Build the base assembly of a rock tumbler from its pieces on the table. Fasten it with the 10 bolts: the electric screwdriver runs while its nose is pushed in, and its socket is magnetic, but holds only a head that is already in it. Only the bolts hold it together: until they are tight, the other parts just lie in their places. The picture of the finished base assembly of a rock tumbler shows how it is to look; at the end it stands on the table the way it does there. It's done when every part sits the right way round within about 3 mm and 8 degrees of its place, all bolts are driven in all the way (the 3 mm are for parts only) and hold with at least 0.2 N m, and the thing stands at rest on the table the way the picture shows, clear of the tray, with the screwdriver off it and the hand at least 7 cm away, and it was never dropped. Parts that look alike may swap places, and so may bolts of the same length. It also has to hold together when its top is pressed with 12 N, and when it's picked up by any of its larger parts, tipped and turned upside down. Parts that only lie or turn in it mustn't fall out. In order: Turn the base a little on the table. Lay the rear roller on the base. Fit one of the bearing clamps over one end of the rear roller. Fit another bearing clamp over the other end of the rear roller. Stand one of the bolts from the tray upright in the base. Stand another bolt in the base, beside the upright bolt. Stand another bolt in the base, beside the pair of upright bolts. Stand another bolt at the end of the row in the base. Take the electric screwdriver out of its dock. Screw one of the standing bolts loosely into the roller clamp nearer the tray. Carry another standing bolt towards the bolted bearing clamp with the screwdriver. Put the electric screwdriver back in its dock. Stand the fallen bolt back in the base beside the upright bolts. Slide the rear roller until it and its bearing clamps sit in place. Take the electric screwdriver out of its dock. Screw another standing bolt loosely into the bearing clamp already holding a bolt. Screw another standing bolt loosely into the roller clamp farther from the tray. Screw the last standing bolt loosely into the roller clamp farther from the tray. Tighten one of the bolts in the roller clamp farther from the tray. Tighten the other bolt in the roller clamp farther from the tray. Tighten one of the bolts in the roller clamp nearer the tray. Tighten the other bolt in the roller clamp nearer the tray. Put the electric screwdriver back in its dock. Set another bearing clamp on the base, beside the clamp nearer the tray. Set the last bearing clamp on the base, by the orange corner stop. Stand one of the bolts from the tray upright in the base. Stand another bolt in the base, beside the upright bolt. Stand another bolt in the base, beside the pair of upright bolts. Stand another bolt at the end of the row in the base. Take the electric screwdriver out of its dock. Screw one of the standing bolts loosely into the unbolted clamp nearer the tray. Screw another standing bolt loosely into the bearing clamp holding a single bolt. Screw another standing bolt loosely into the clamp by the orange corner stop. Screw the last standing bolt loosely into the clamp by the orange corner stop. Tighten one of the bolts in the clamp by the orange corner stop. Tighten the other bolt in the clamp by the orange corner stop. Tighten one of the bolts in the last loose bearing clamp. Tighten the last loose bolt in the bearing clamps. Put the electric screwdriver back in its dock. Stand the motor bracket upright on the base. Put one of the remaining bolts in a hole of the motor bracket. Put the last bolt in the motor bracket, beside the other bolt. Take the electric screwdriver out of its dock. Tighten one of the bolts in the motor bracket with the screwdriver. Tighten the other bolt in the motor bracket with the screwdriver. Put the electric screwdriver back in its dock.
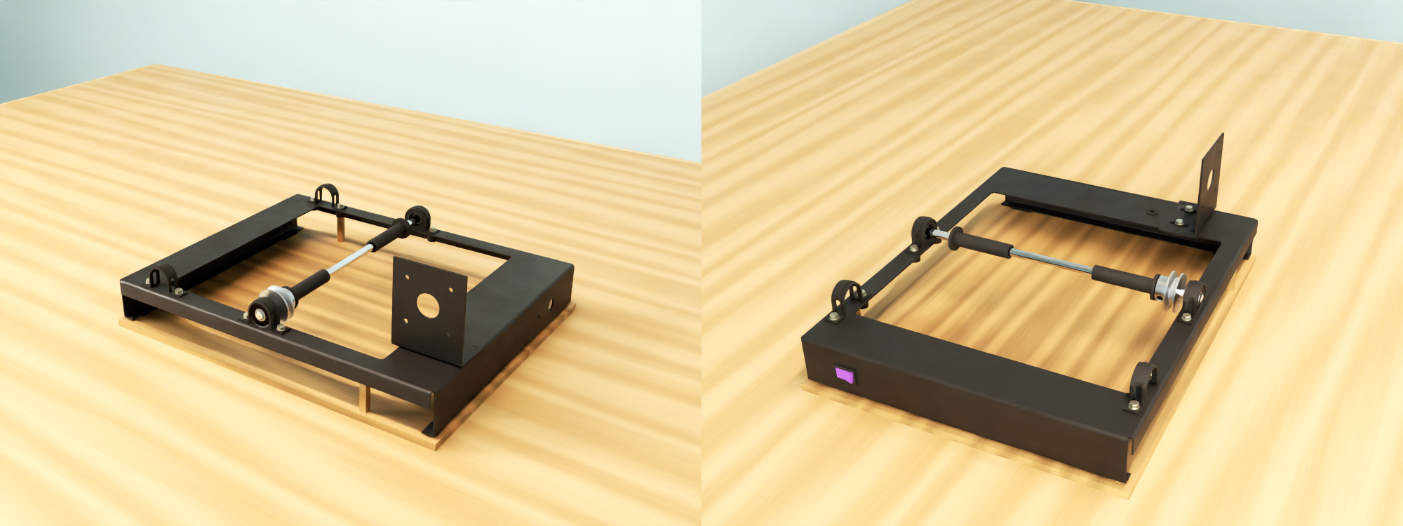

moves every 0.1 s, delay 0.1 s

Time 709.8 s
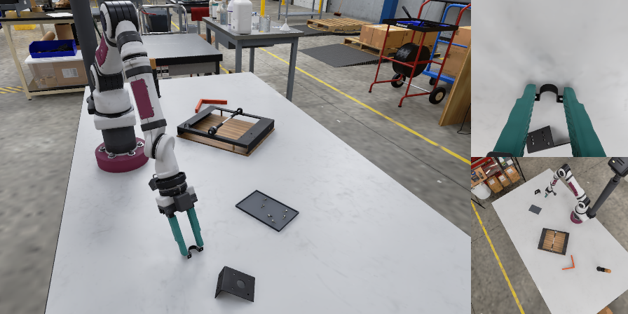C532 R475643377526591469577500564032

hold
R500500500500500500497
R500500500500500500497
R500500500500500500497
R500500500500500500497
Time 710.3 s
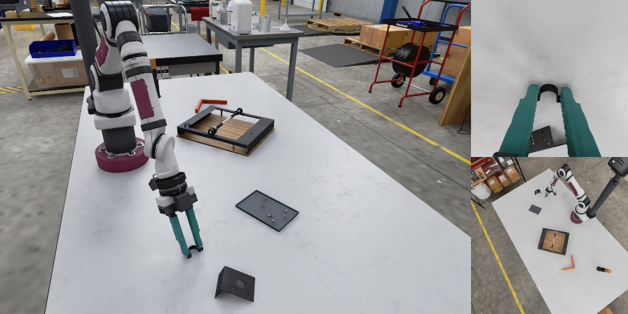C532 R475643377526591469577500564024

R500500500500500500497
R500500500500500500497
R500500500500500500497
R500500500500500500497
R500500500500500500497
hold
R500500500500500500497
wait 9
R501496502
R503489505501501499500
R504484512503502498500
R504483521506505497500
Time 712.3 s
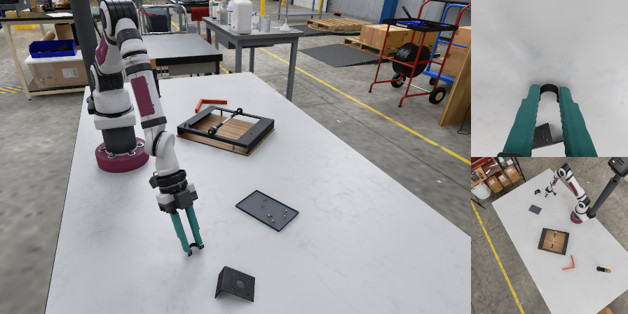C532 R475641378527591469577499564022

R506484530509507496500
R509484537512508494500
R510484543514509493500
R510484546515510493500
R510485549516510493500
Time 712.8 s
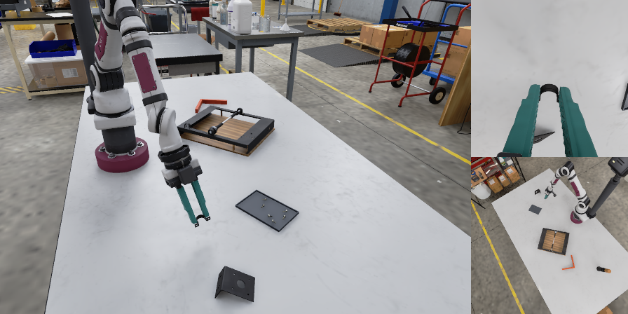C532 R479632395531593481584483552022

R509486550516509493500
R509488551516509494500
R510489551517509494500
R509490550518508494500
R509490550518508495500
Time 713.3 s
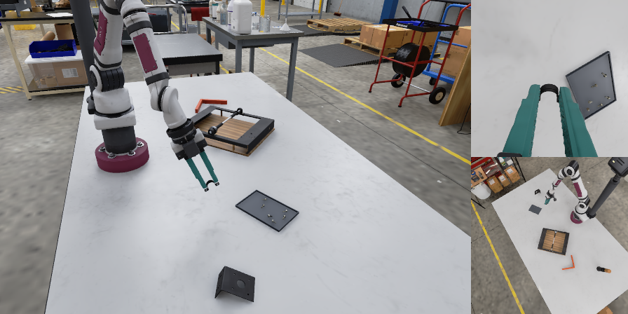C532 R484625421540592499588462529022

R509490552518508496500
R509492552518508496500
R507494551518508496500
R505495549519507497500
R504495548519506498500
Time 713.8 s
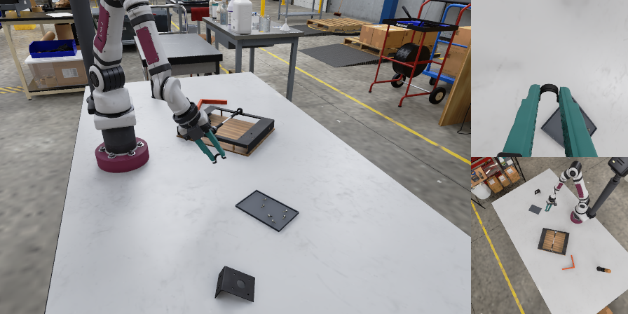C532 R488620447548586520587451501022

R504495548519506499500
R505495549519506500500
R508497550520505501500
R510500551519504501497
R511501553519504502500
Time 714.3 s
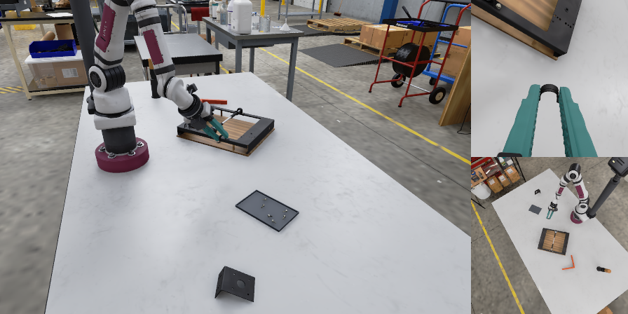C532 R490618473551576540586455475022

R511501554518503503500
R510501553516502503500
R508500553515502502497
R505500554514501503500
R502500555513500503500
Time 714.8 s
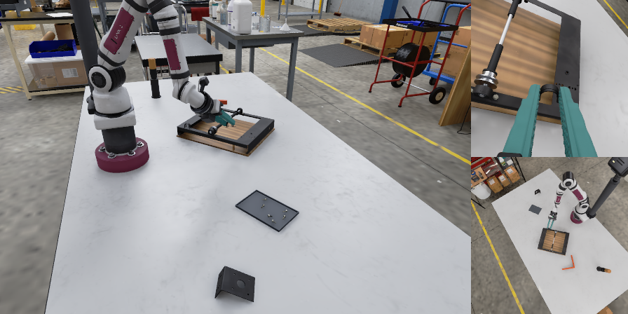C532 R495618501550564558586470459022

R497499556512499503500
R493498556511499503500
R490498554511499503500
R487499552510499503500
R484500552510499503500
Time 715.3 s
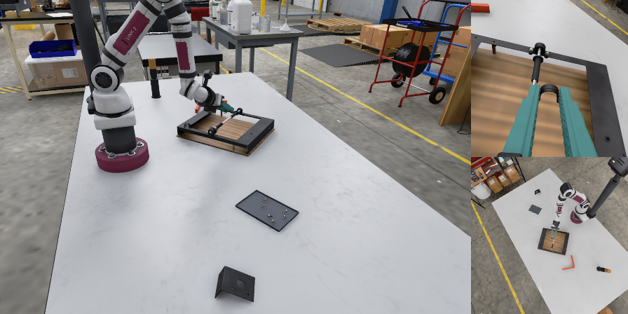C532 R494618528546556569588483455022

R483502552509499503500
R484506550509499502500
R486508547508500502500
R490509542507500501500
R493510535506500501500
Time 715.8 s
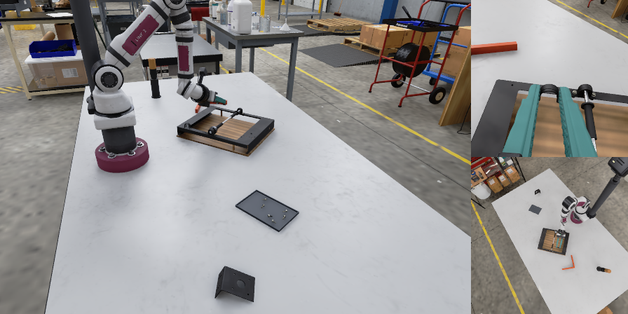C532 R485620557543546578589496454022

R495510525505500501500
R496510516503500500500
R497511509
R498510505
R499506502
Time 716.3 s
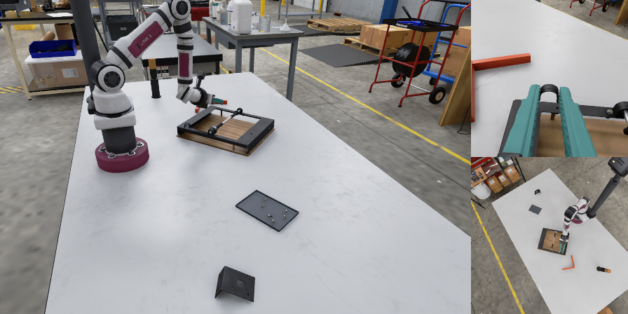C532 R482625569543541581588500453022

hold
hold
hold
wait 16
R500502500
R500505500
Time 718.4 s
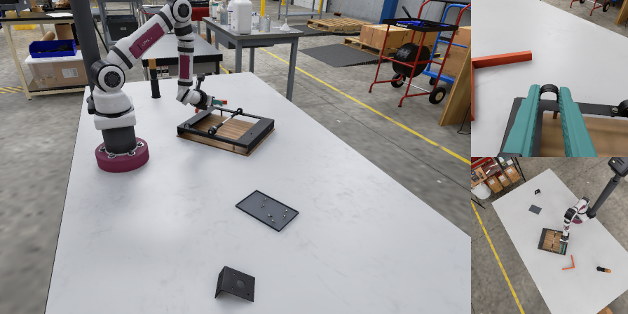C532 R482627569542541581589500453022

R500506500
R500506500
R500505500501501500500
R500504500
R500503500500500500500
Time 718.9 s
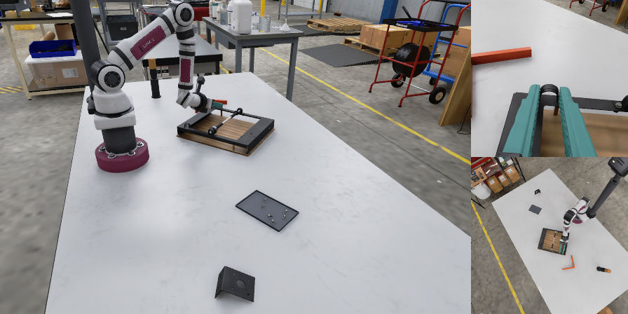C532 R482630569543541581588500453022

hold
hold
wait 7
R500500499
R500500499500500501514
R500499499500500500510
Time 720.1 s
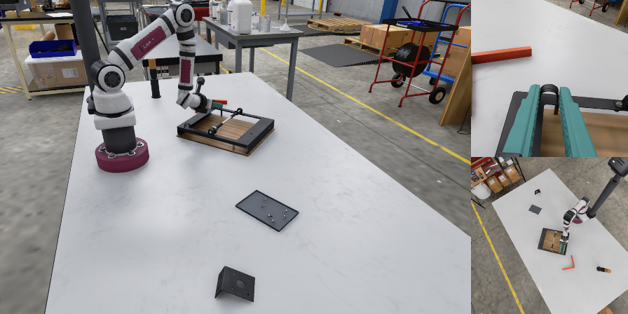C532 R482630569543541581588500453022

hold
hold
hold
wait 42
R500497496500501501500
R500491490501501503500
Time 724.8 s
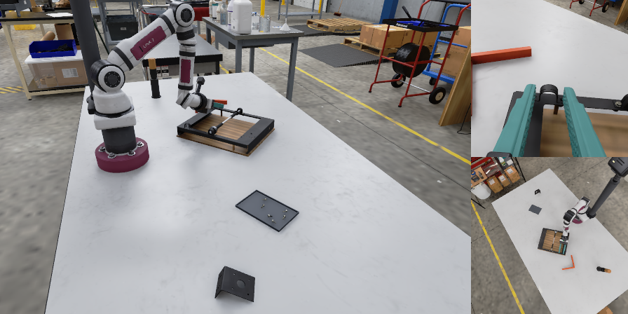C532 R482630569543541581588500453032

R502488482503503506500
R504489476505504509483
R508491472506506512500
R512491469507507514500
R514492467508508514500
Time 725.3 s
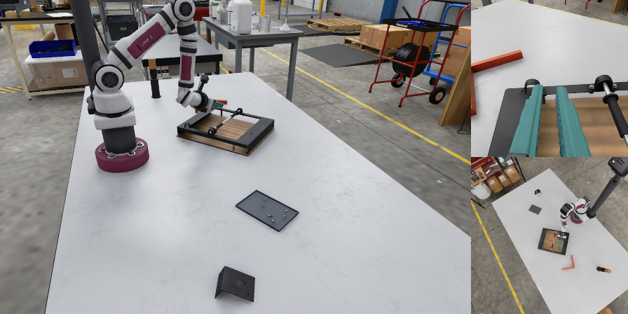C532 R484624557543541580583517447015

R514493465509508514500
R513493464509508515500
R514493461509508515500
R515494458509509514500
R515495454509509514500
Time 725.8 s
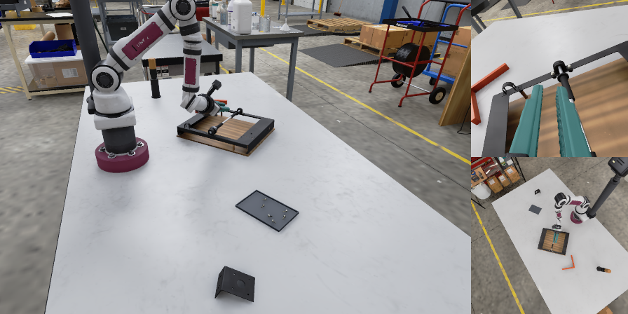C532 R491621540543540581568544442015

R516496452508508513500
R516497452508507513500
R517498451506505512500
R518499449504504510500
R518500449501503509500
